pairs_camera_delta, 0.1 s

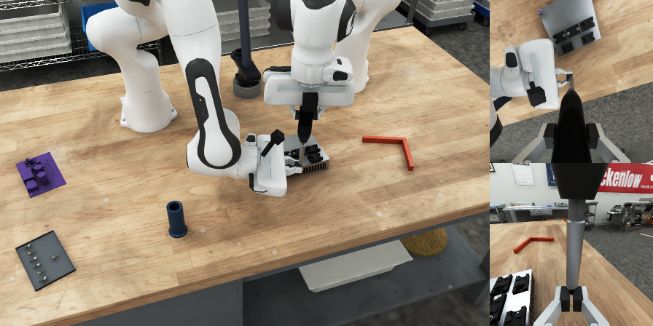R 136 9 1187, 99 8 7, 0 68 -74, 3. L 144 -114 1067, 0 74 67, 100 3 -3, 34. Camera 917, 0 -74 -68

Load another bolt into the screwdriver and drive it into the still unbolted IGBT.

R: position x=+0 y=-2 z=-1 rotation rx=+0.0 ry=+0.1 rz=-0.2 grip=+2 | L: position x=+0 y=+5 z=+6 rotation rx=-0.1 ry=+0.0 rz=+0.0 grip=-34
